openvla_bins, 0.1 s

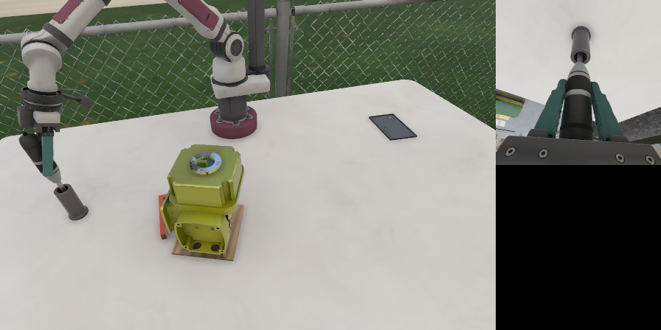R -457 2 626, -26 88 39, 68 46 -58, 36. Camera 561, -4 -76 -65

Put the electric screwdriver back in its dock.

127 133 132 128 128 128 0
